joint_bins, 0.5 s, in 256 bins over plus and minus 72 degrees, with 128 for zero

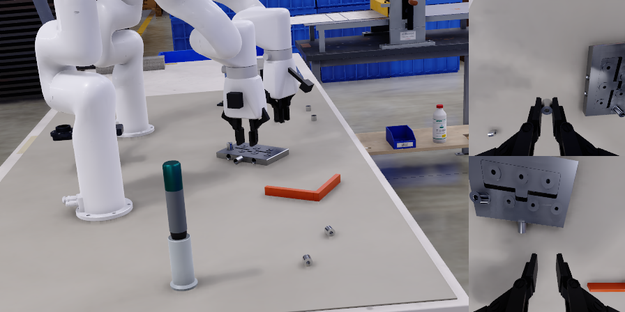R joints 48 -1 -15 143 0 37 -27, 395 -119 90, 0 0 -100, 86 -51 0, 28. L joints 43 17 -15 120 6 43 -21, 501 91 88, 0 0 -100, -71 -71 0, 16. Camera 347 -1870 588, 1 95 -30, 100 -3 -7

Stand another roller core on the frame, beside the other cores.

112 125 113 132 126 127 79 81 144 121 136 139 123 124 154 1
